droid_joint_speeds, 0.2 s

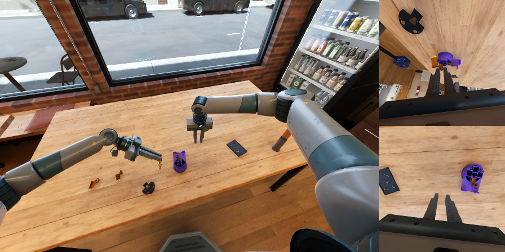R joints 79 27 -101 90 79 -74 67, 626 -124 119, 0 -1 -100, 3 100 -1, 23. L joints 48 46 -70 97 -74 54 -48, 539 100 126, -9 -76 -64, 96 9 -25, 12. Torso joints 807. Base. Camera 136 -9 773, 68 -9 -73, -13 -99 0

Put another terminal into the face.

[0.00, 0.00, 0.00, 0.00, 0.00, 0.00, 0.00, 0.82, -0.19, -0.29, 0.09, 0.05, -0.18, -0.39, -0.41, 1.00, 0.000, 0.000, 0.000, 0.00]
